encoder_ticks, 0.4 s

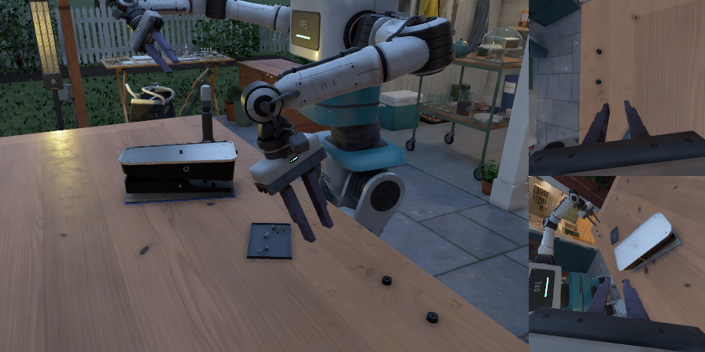R joints 104 36 -109 51 -24 103 156, 500 -183 1080, -40 68 -62, 49 -41 -77, 30. L joints 104 76 -120 85 92 -98 114, 334 545 879, -39 10 -92, 89 29 -34, 34. Torso joints 359. Base. Camera 646 1205 1282, -28 -88 -38, -95 30 0
3230,2454,808,2627,1774,3219,3823,30,3230,2908,685,3013,3097,938,3341,34,359,0,0,2048

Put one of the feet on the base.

3231,2454,808,2627,1774,3219,3823,30,3194,2964,688,2902,3092,947,3491,34,359,0,0,2048
